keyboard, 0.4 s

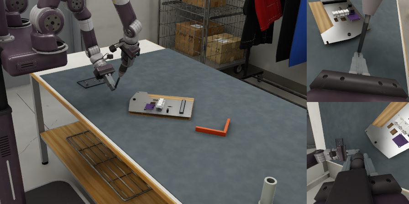R -109 617 1642, -14 85 51, 67 46 -58, 36. L -185 787 1711, 51 67 -54, -72 -1 -69, 1. Base. Camera 845, 1 45 89, 100 -2 0

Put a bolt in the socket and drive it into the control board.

R> d2 r4 s1 x9 L> x1
